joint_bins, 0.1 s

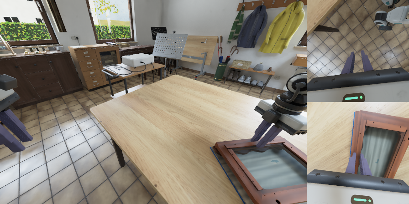R joints 116 71 -115 97 -82 89 107, 442 -425 59, 0 0 -100, -99 -11 0, 15. L joints 98 78 -73 110 101 -113 -40, 370 401 153, 0 0 -100, -97 -26 0, 25. Torso joints 210. Base. Camera 159 0 439, 84 0 -55, 0 -100 0

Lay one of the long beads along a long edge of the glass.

128 129 128 129 128 128 128 22 128 128 128 128 128 128 128 50 128 128 128 128
